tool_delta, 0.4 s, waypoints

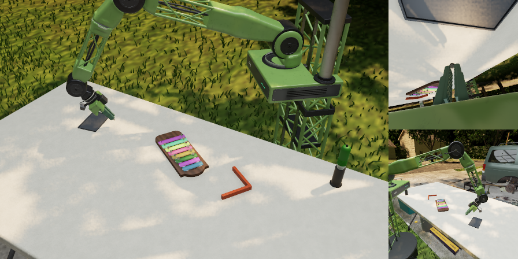R -369 1076 1559, 56 82 11, -12 -5 99, 7. Base. Camera 1123, 1 59 81, 100 -1 0

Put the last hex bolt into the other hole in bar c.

R463469521475519461493
